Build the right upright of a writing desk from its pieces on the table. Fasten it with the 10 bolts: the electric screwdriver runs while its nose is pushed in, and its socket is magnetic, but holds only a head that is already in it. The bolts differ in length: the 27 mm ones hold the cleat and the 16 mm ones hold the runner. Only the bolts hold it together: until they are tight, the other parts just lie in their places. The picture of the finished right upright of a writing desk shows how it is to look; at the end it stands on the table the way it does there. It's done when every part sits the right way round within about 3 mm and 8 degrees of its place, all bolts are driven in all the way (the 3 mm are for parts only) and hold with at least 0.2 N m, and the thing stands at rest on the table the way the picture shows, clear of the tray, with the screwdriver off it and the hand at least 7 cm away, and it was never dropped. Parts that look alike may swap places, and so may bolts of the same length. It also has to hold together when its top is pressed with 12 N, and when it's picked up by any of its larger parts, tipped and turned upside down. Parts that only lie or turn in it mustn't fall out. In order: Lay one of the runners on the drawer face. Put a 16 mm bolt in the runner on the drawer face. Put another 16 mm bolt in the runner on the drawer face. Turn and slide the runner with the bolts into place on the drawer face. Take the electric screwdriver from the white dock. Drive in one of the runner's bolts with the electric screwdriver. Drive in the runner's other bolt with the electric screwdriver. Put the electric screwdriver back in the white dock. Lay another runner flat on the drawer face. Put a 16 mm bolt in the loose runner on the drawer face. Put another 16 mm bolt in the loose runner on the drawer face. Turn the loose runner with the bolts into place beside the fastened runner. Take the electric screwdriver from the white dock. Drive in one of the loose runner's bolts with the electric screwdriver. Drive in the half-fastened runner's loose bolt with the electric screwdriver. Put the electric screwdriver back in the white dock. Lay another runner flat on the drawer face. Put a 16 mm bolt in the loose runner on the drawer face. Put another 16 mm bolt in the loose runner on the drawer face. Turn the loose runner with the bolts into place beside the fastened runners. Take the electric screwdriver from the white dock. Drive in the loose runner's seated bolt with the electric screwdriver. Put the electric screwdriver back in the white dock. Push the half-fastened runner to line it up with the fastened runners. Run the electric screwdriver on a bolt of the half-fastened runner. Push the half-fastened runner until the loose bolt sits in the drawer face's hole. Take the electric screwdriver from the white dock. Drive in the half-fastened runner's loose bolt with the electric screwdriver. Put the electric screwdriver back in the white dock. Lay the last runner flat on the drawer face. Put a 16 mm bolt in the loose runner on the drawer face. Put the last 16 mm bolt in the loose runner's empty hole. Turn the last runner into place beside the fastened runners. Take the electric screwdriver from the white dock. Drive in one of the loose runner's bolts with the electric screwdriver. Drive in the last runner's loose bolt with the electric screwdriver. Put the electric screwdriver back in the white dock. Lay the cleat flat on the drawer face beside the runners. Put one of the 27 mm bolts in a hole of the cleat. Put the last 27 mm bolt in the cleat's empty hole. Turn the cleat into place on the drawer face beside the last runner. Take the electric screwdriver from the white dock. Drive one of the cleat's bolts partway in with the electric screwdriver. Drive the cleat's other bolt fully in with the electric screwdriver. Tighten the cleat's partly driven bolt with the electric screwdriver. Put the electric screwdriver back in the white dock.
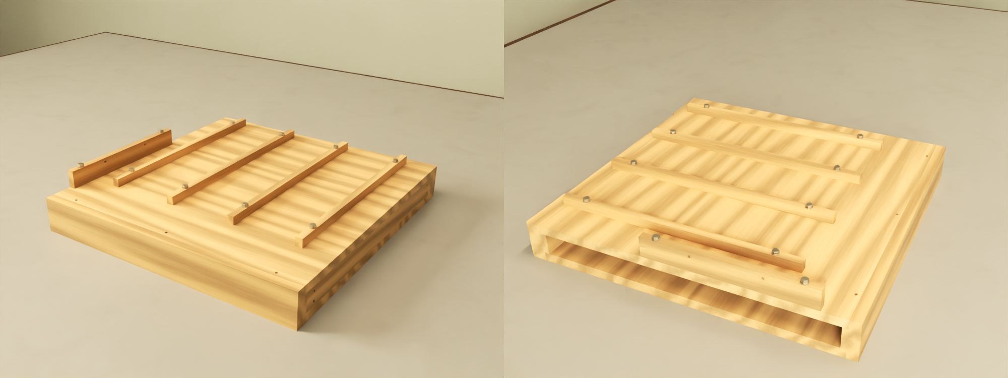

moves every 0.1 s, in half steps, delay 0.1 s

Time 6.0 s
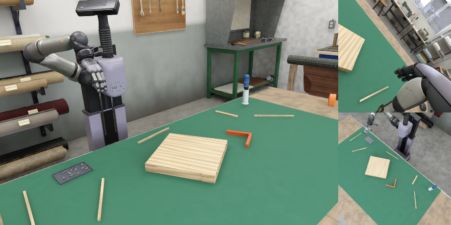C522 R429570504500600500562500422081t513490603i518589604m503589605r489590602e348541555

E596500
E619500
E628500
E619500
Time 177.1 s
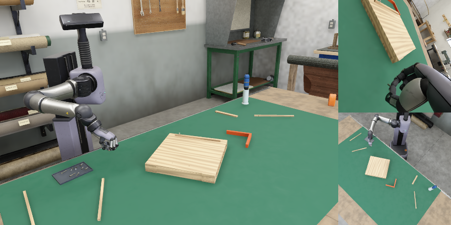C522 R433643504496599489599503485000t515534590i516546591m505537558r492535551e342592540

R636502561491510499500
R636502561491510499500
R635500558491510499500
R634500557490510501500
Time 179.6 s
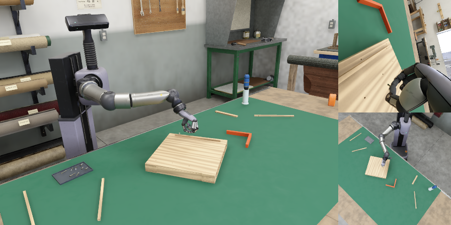C522 R523642536490595471594500465000t515534590i516545591m505537558r492535551e429599546

B554508499
B548507500
B537505500
R495494501500500500500 B522503500
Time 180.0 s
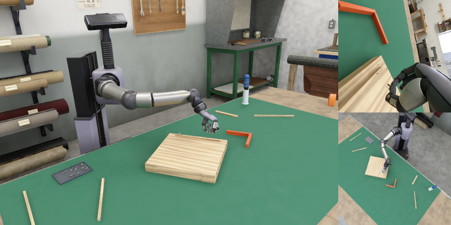C522 R547643536489595471594500465000t515534590i516545591m505537558r492535551e452599547

hold
hold
hold
hold
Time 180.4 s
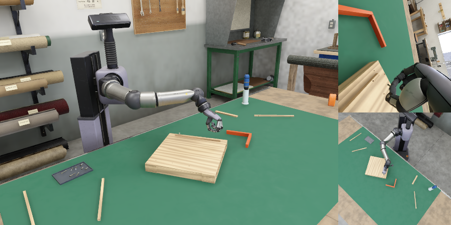C522 R549642536489595471594500465000t515534590i516545591m505537558r492535551e457599547

hold
hold
hold
hold
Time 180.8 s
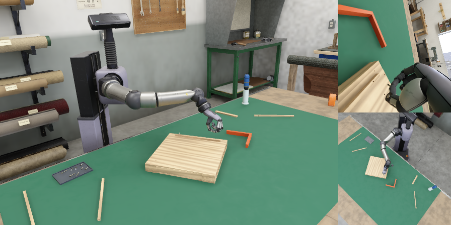C522 R549642536489595472594501465000t515534590i516545591m505537558r492535551e457599547

R499498502
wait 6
R500504504497500501500
R502514508492500502500
R505524510486500503500
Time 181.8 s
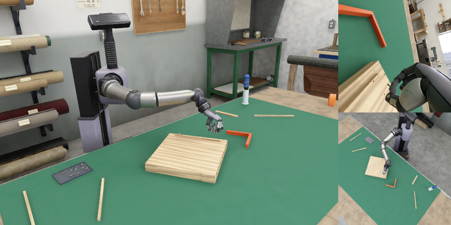C522 R549643536489595471594500465000t515534590i516545591m505537558r492535551e457599547

R505528510481500508500
R504528509479500508500
R502524508479500508500
R500518507483500506500
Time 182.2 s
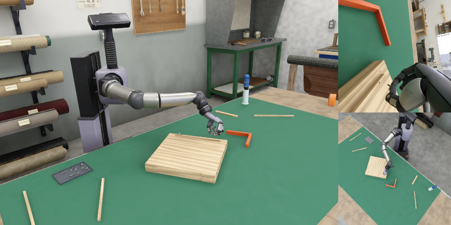C522 R550647537485591462594501465000t515534590i516545591m505537558r492535551e460600549

hold
hold
hold
hold
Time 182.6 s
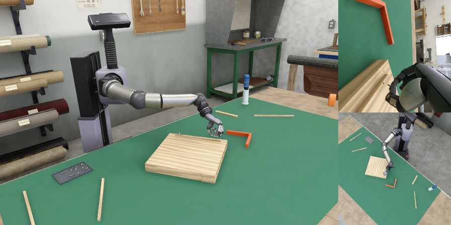C522 R550649538483589457594500465000t515534590i516545591m505537558r492535551e462601551

hold
hold
Ri500498499
hold
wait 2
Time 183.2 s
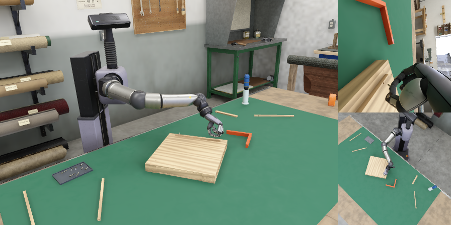C522 R550649538483589457594500465000t515534590i516545591m505537558r492535551e462601551

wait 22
R499498502497500501500
R499498502492500502500
R501500503483500506500
R501500505474500508500
R503500507471502510500
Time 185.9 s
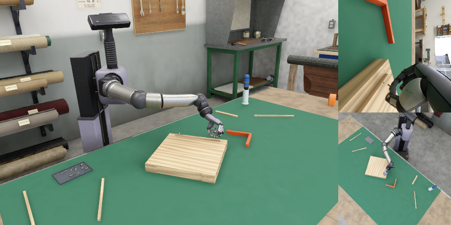C522 R550649537482586452594500465000t515534590i516545591m505537558r492535551e462601552

R502500508468502511500
R500498507468502511500
R501498505466502510500
R501498505466500510500
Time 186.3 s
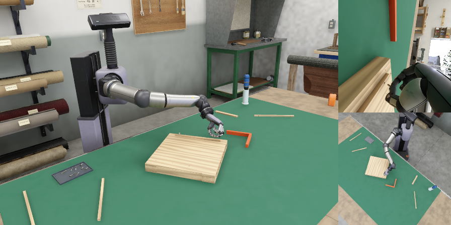C522 R551649538476575438593500464000t515534590i516545591m505537558r492535551e466601555

R501500505466500510500e525494532
R501500505468502511500
R501498505468502511500e528486538
R501500505468502511500
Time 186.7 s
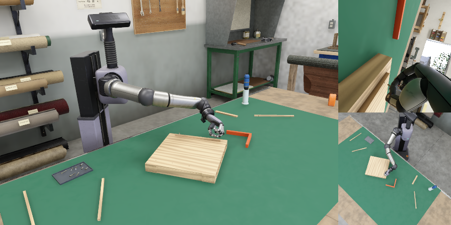C522 R551649538472562426593498463000t515534590i516545591m505537558r492535551e470601560

R500498504466500510500e526490542
R500498504466500510500
R499500506466500510500e526496546
R500504507468500511500
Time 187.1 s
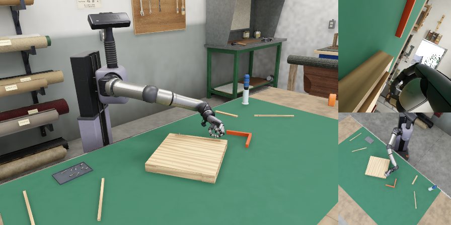C522 R551649538469546417593497463000t515534590i516545591m505537558r492535551e474599566

R500504507469502512500
R501502505472502511500e519512542
R500500504480500507500
hold
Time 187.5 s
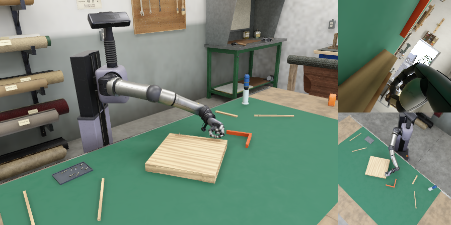C522 R551650538466529411593497463000t515534590i516545591m505537558r492535551e478601574

R499496502495500501500
hold
hold
hold
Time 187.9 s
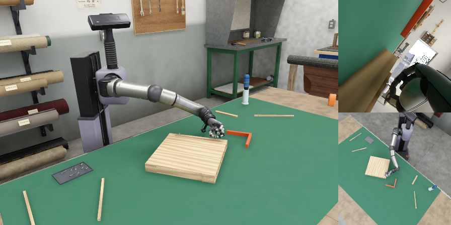C522 R551649538466526410593497464000t515534590i516545591m505537558r492535551e479601576

hold
hold
hold
hold
hold
hold
hold
hold
hold
hold
hold
hold
hold
hold
hold
hold
hold
hold
hold
hold
R498496503
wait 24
R499500502
R499506502
R499510502
hold
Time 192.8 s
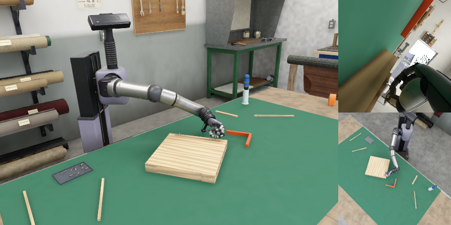C522 R551650538466526410593497464000t515534590i516545591m505537558r492535551e479602576

hold
hold
hold
hold
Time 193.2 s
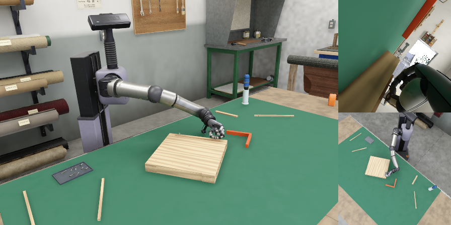C522 R551651538466526410593497464000t515534590i516545591m505537558r492535552e479602576

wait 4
Rr500500501
hold
hold
Rt500501500i500499500
Rt500499500i500501500r500500499
Rt500498500i500502500
Rt500496500i500504500
Rt500495500i499505500m500500502r500500501
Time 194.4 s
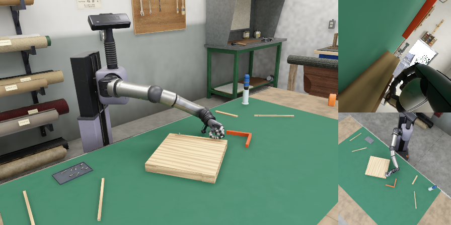C522 R551651538466526410593497464000t515534590i516545591m505537558r492535551e479602576

Rm500500503r500499503
hold
Ri500501501m500500502r500500503
Rt500499501r500500502
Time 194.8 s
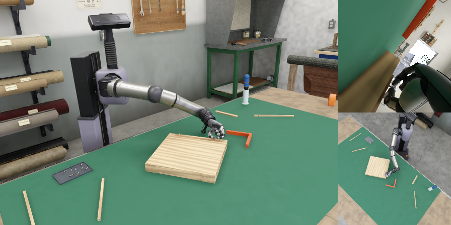C522 R551651538466526410593497464002t515529590i515550591m505537561r492534554e479602576

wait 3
Rm500500501
hold
hold
R499494506504500498500
R503488514512500496500
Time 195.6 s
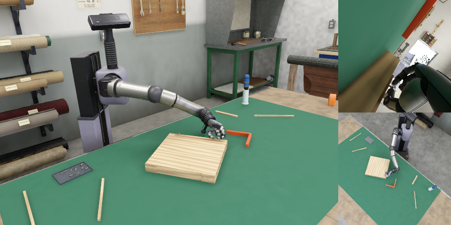C522 R551651538466526410593497464003t515528591i515551592m505537563r492534555e479602576

R504480516523500493500
R504476509535498488500
R500472500546498486500
R497472493552498483500
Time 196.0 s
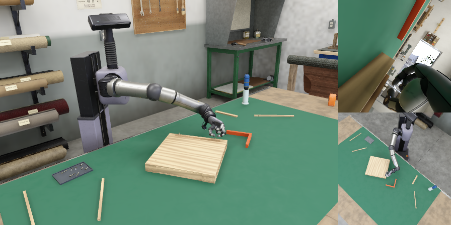C522 R552649540467539414593498464003t515528591i515551592m505537563r492534555e478599574

R496474491554498484500
R496478491551498484500
R497482493540498487500e468484453
R498486496527500490500
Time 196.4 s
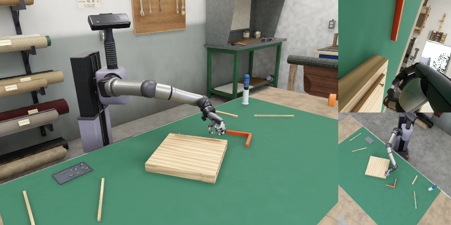C522 R552646539473564428593500464003t515528591i515551592m505537563r492534555e473592565

hold
hold
hold
hold
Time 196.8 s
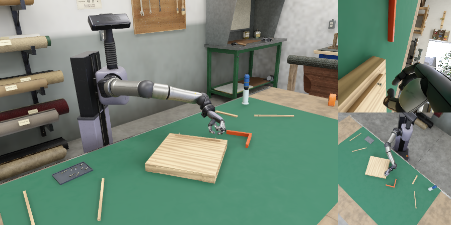C522 R552646539475571434593500464003t515528591i515551592m505537563r492534555e470591561

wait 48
Rt500498502i499503503m500499502
Rt500490509i499513511m499502515
Rt500476513i500527513m499515532
Rt499468510i504533508m500543538
Rt499474505i503523502m500546528
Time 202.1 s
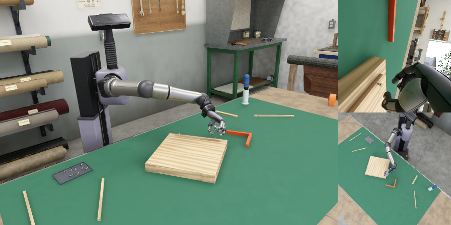C522 R552646539475571434593500464020t515518599i514564603m504538578r492534555e470591561

Rt498484500i505512499m501538511
Rt499492499i503504499m501519501
hold
hold
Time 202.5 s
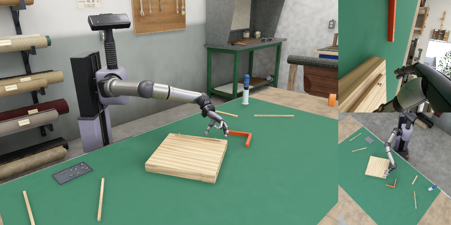C522 R552646539475571434593500464081t513492604i519588605m505587606r492534555e470591561

hold
R493496503501508494500t500504501i500497501m500497500
R485496505505526484500t500511503i500493502m500494500r500500499
R477494507508542475500t500518503i500490502m500490500r500500497
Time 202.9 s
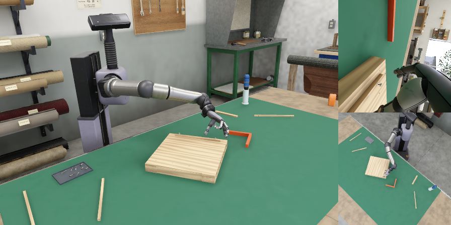C522 R552646539474571435593499462081t513492604i520587605m505588605r492534555e470591561

R471492510511554467500t500527503i500487502m500486500
R468492511511560462500t500520501m500490500
R467492513512564461500t501519498i500492499m500490499r500500498
R467492513512564461500t501507498i500499498m500496499r500500498e500508500
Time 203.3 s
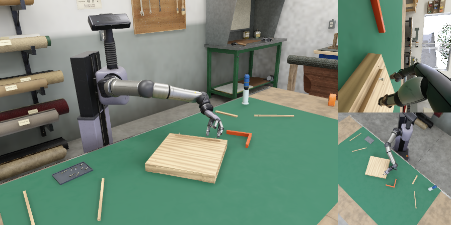C522 R547645540471580447577487438042t513517607i519570609m505574605r492534553e470591561

R466494514512564461500t501514494i500489495m500487497r500500498
R464494513512564461500t500508496i500492497m500490498
R462492512514564462500t499498499i500498499m500495500r500500501
R462490512514564462500t499486502i500504501m500501502r500500504
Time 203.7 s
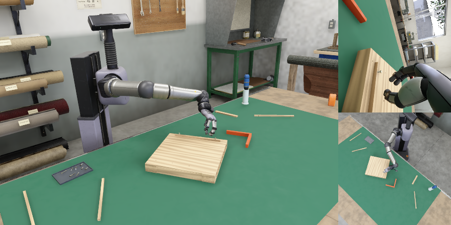C522 R542645543474589463547479414018t514530602i519560605m505562603r492534550e470592561

R462490512514564462500t499484502i501505500m500503502r500500505
R464492513512566461500t499493501i501499500m500498501
R462494512512566461500
R463496515512564461500t500505500i500495500m500495500e486490485
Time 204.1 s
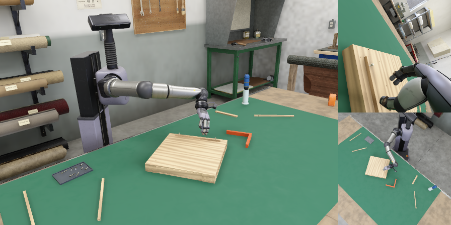C522 R537644545483596478509480403034t513516604i520563605m505563605r492534555e469591560

R461498514512564461500i500495500m500495500e483482483
R464504513513558463500t500505500i500495500m500495500e483478485
R471516510510548471500t500501500i499500500m500499500e488482488
R480520507507534481500t500507498i499497499m500497499r500500499
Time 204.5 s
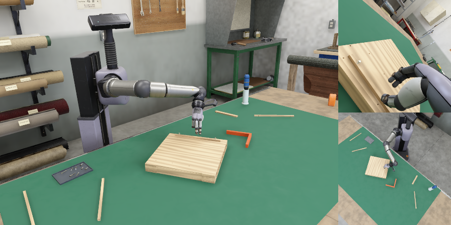C522 R532644547499599488474488404023t513521604i520558605m505557605r492534556e467589557

R488514504504520489500t501517495i499492498m500493497r500500498
Rt503525491i499487497m499488496r500500497
Rt503521492i499489497m499490496
Rt499487504i501505502m500505503r500500502
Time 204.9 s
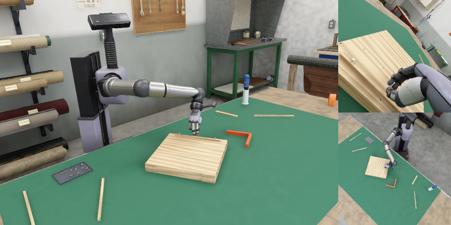C522 R530647548504599491462493408000t514540599i519549603m505549602r492534553e466588556

hold
Ri501506502
hold
hold
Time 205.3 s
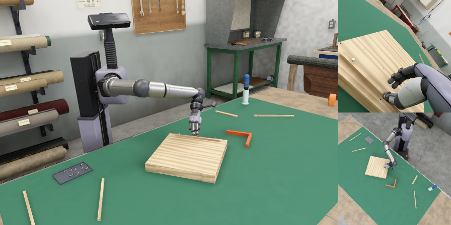C522 R530647548504599491462493408018t513525604i520555605m505555605r492534556e466588556

hold
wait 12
R498510503498506499500
R497522505498512499500
R497530505
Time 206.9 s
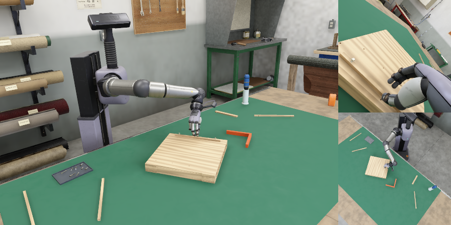C522 R530648548504599490460493408020t513523604i520555605m505556606r492534556e466588556

R497528505500508500500
R498518503
hold
hold
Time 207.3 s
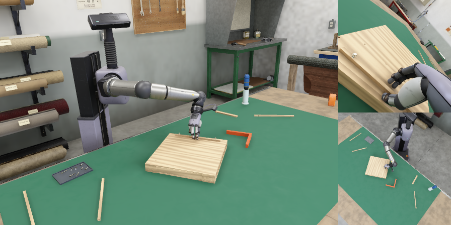C522 R530652548504599490457493410020t513523604i520555605m505556606r492534556e467590557

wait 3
Rt500501500i500499500m500499500
Rt500505500i500495500m500494500
hold
Ri500494500m500494500
Rt500504500i500494500m500494500
